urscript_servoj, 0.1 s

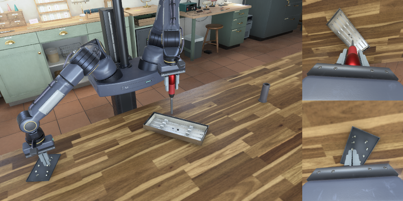R joints 13 72 -71 75 64 58 100, 415 -565 36, -1 0 -100, -2 -100 0, 2. L joints -33 41 -10 88 -13 60 21, 482 31 257, 0 0 -100, -19 -98 0, 35. Torso joints 565. Base. Camera 1233 -435 742, -76 37 -53, 46 89 -6
servoj([0.2223, 1.2621, -1.2476, 1.3094, 1.1170, 1.0096, 1.7500]) # right
rq_move(251) # right
servoj([-0.5683, 0.7204, -0.1803, 1.5328, -0.2313, 1.0533, 0.3594]) # left
rq_move(174) # left
set_torso([0.565])
set_base([0.000, 0.000, 0.0000])

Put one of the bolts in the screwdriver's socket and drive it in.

servoj([0.1283, 1.1790, -1.1642, 1.4859, 1.2040, 0.8946, 1.4870]) # right
rq_move(255) # right
servoj([-0.5693, 0.7175, -0.1803, 1.5326, -0.2311, 1.0552, 0.3602]) # left
rq_move(197) # left
set_base([0.000, 0.000, -0.0001])
